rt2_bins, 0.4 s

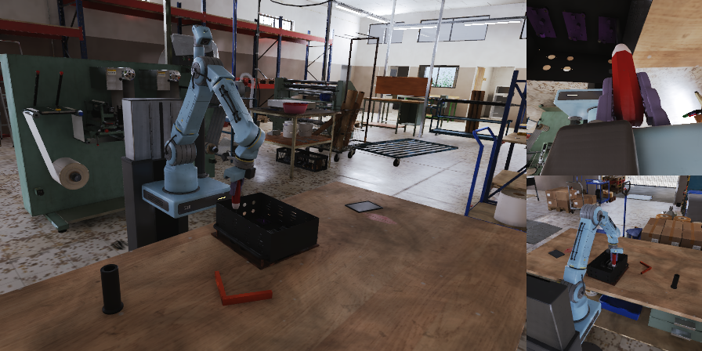R 504 -48 186, -20 -5 -98, 25 -97 0, 27. Base. Camera 1338 -778 559, -67 69 -28, 70 71 4

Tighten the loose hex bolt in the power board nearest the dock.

0 127 128 127 128 128 128 254 128 128 128
